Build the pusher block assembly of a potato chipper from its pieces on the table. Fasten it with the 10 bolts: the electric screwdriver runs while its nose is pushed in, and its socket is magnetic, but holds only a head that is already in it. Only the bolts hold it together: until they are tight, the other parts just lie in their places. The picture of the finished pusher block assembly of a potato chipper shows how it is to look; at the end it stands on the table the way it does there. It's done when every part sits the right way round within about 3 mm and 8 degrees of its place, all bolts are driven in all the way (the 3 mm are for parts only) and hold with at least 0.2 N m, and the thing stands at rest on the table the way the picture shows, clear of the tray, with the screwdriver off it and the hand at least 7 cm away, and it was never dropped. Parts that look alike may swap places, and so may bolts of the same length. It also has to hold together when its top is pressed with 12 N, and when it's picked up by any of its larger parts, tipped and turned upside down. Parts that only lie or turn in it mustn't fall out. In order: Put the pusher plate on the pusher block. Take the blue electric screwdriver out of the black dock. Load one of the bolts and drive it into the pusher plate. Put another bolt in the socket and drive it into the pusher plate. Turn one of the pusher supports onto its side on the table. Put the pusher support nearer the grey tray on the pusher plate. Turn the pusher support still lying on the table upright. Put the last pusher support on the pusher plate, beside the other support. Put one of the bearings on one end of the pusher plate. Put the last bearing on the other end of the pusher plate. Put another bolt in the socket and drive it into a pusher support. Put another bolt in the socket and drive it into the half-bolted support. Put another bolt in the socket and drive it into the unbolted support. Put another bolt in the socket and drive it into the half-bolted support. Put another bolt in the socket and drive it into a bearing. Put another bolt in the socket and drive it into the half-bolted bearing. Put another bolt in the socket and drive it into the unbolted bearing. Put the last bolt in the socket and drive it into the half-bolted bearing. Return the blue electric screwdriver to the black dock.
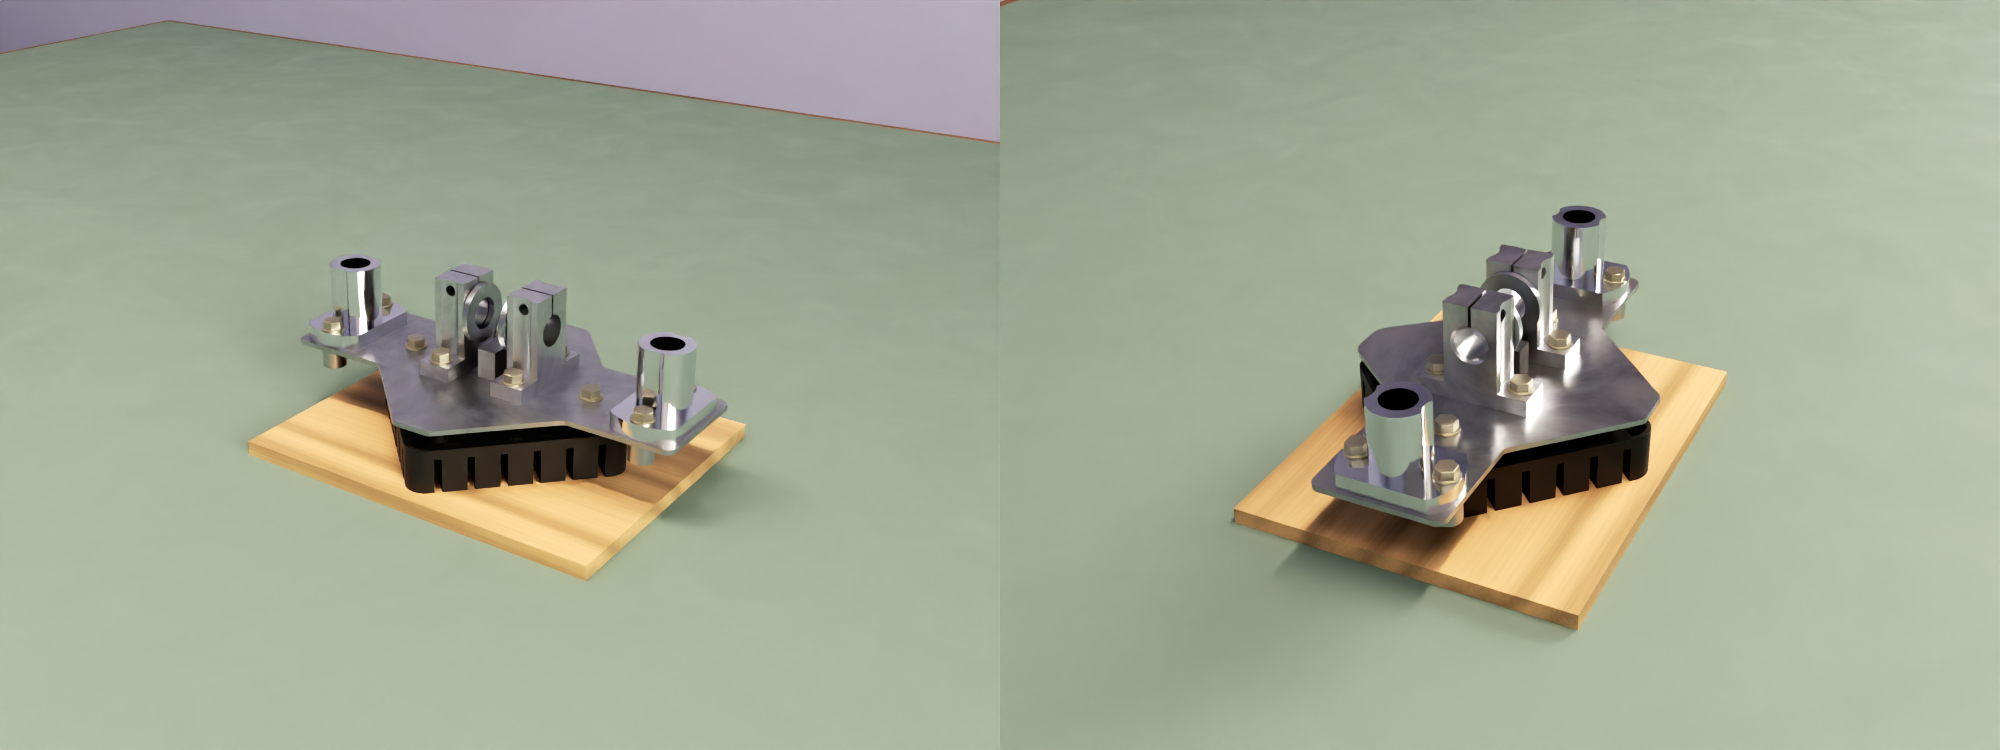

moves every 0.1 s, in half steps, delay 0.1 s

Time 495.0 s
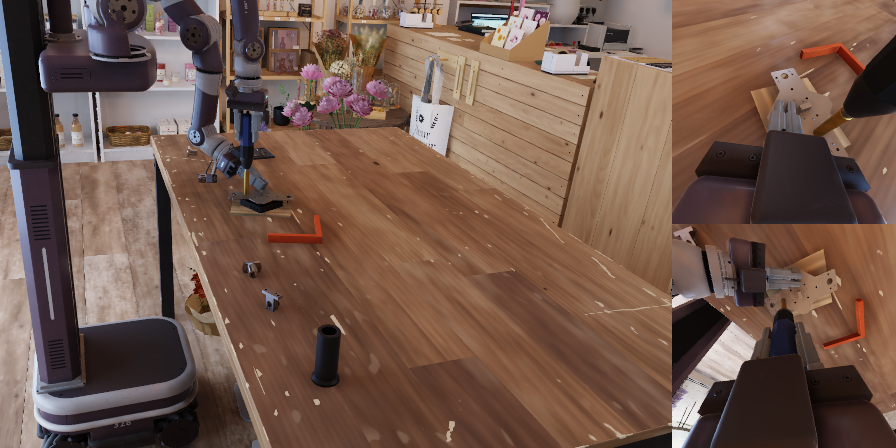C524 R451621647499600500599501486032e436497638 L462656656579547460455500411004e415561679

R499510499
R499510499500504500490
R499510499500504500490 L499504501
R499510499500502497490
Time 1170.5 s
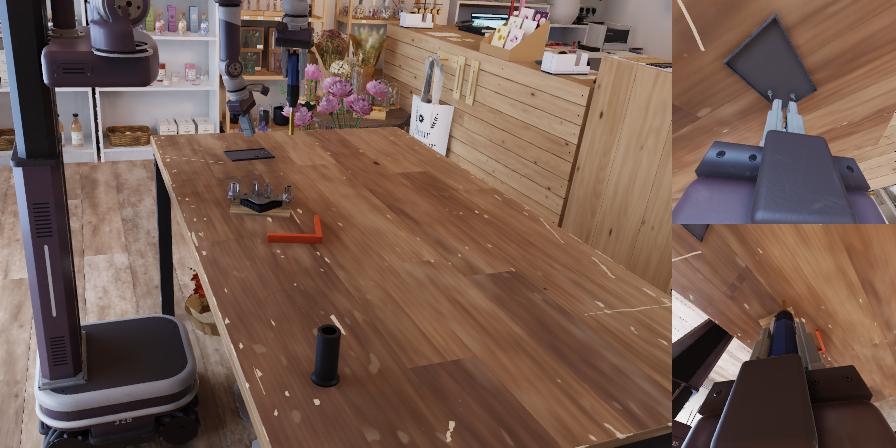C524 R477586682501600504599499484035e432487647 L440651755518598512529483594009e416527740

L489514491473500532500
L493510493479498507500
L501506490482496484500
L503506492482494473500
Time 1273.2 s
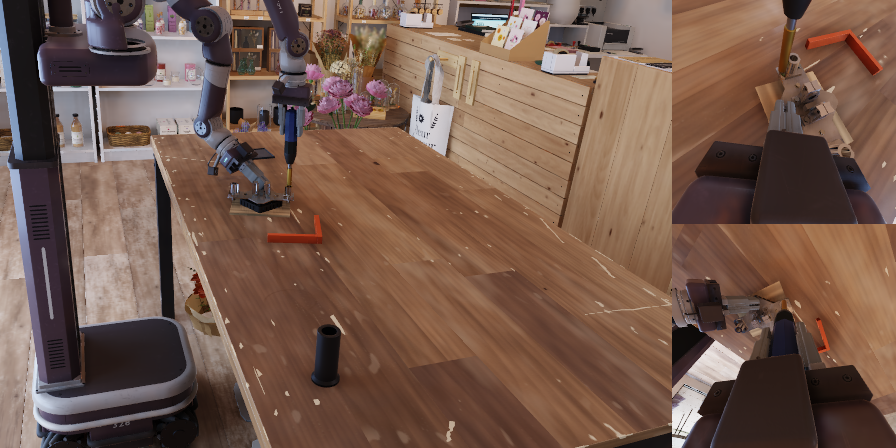C524 R479616653501600504599500484035e444500635 L463656658573557462454500411003e422555679

hold
hold
hold
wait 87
R499492501 L493504501
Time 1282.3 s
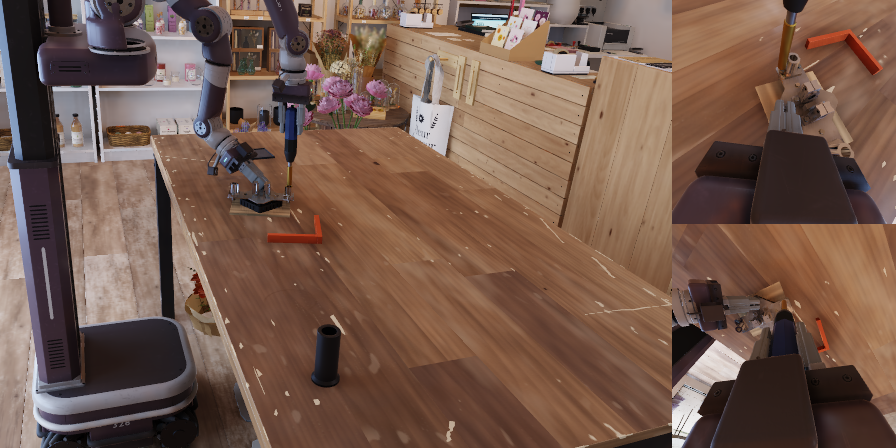C524 R479616653501600504599500484035e444500635 L462656658573557462454500411003e422555679

R499486501 L492496503
R497474503 L490480504
R497458503 L492458506
R499444499 L489440506500500500537
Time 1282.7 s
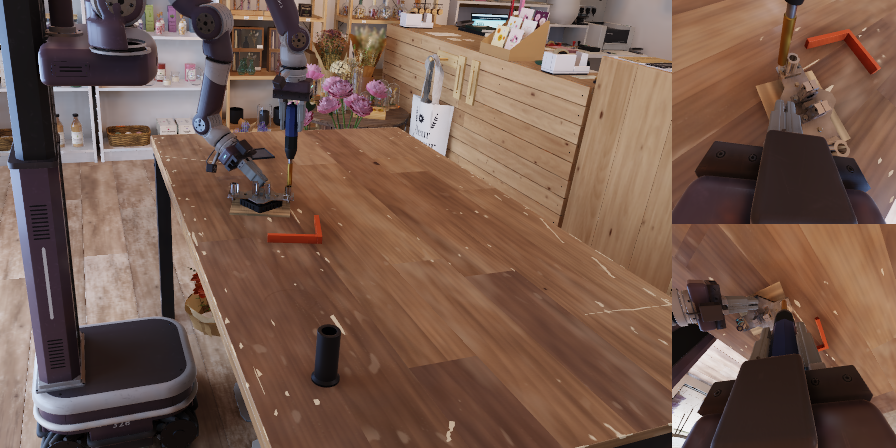C524 R479611653501600504599500484035e442496634 L461653659572558463454500411003e422550679

R499440484 L487426507
R501442465 L484414507
R507452442 L487406504e506412503
R511464426e497476455 L487408504
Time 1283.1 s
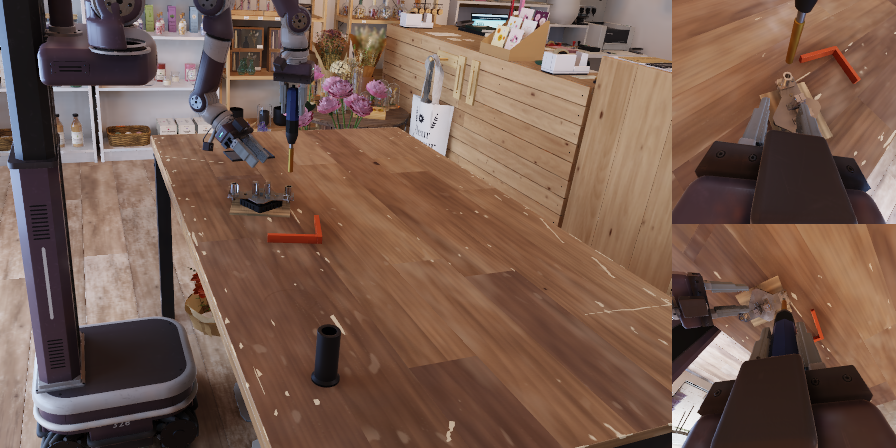C524 R480600646501600505599500484035e439488628 L458635660572558463454500411040e423533680

R511472421 L492414506
R506478429 L490432504
R504480451 L494446503
R500488472 L494468503
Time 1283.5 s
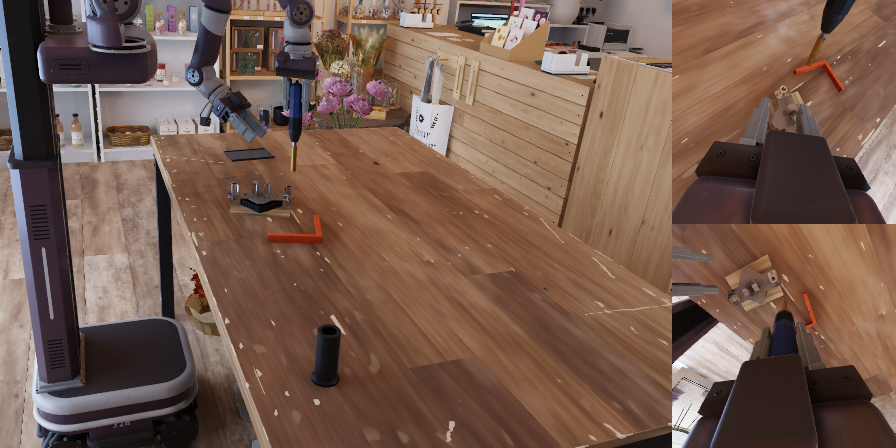C524 R482596631501600505599500484035e438485620 L457620661572558463454500411040e422518681

hold
R499496499
hold
hold
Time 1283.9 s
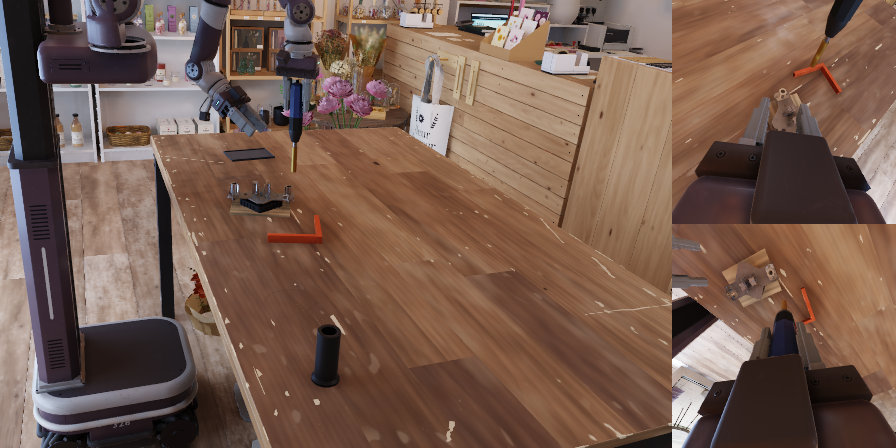C524 R483595630501600504599500484035e438484619 L457619661572558463454500411040e422517681

hold
L496496501
hold
hold
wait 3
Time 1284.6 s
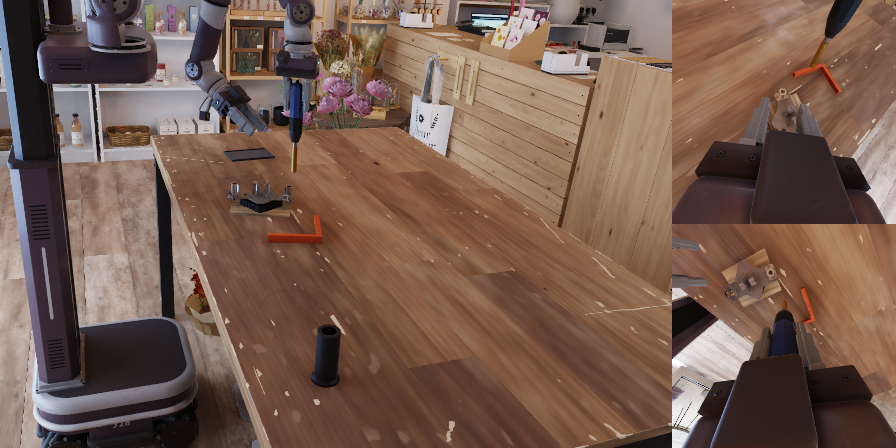C524 R483595630501600504599500484035e438484619 L456619661572558463454500411040e422517681

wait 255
B500498500
B501491500
B503481500
B504472500
B505462500
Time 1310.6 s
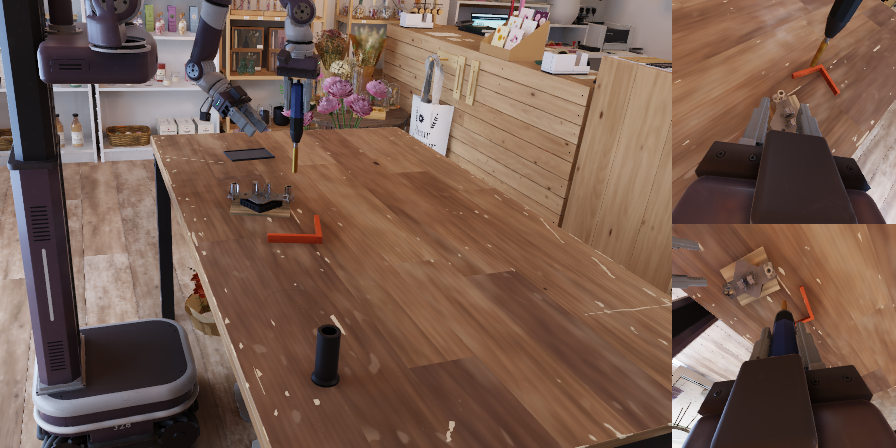C524 R484595626501600504599499484035e441484613 L458619657572558463454500411040e425517675

L501500493 B507454501
B508447501
B508441500
B509437500
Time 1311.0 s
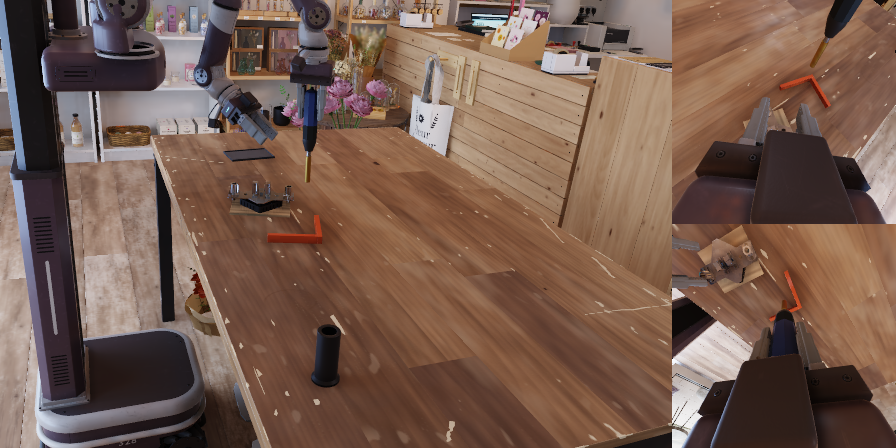C524 R495595608501600504599500484035e452484593 L469619639572558463454500411040e435517655

B510434501
B510434501
B509433500
B509435500
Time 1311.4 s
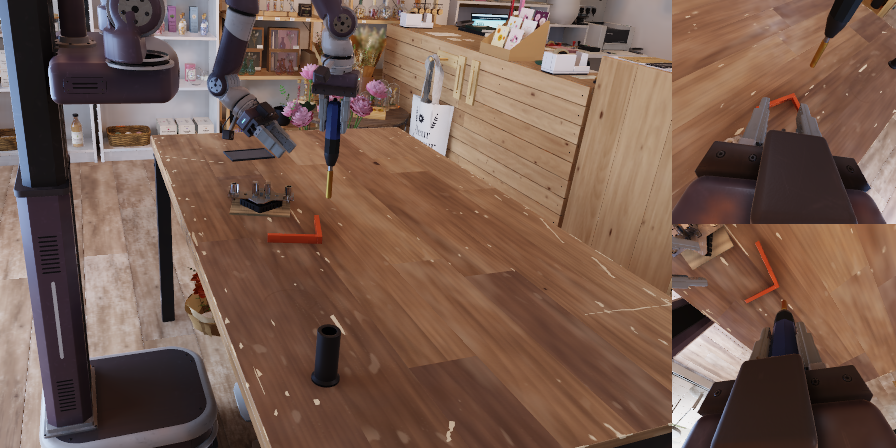C524 R509595583501600504599500484035e466484569 L483619614572558463455500411040e449517631

B509439501
B508445501
B507450500
B505458500
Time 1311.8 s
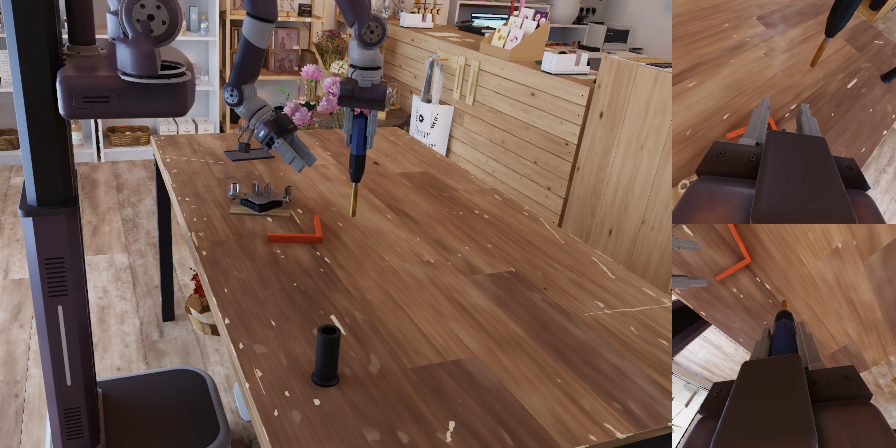C524 R521595561501600504599500484035e477484548 L495619591572558463455500411040e461517610

B504467500
B503477500
B502486500
hold
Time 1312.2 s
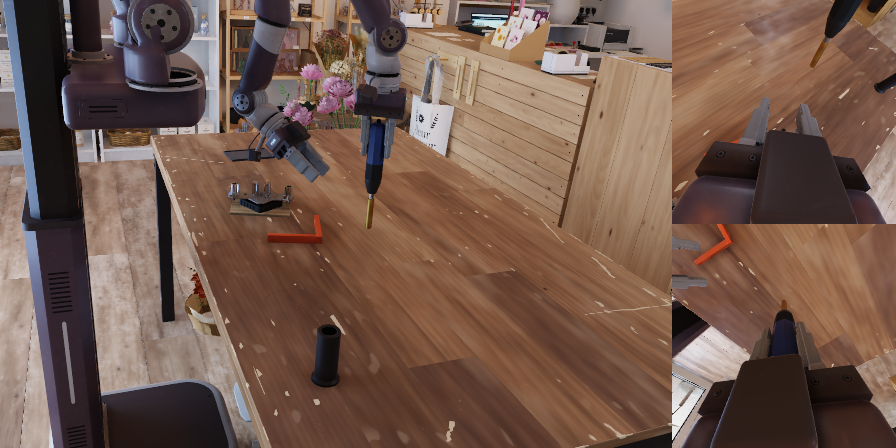C524 R527595549501600504599500484035e482484538 L501619580572558463455500411040e466517600

hold
hold
hold
hold
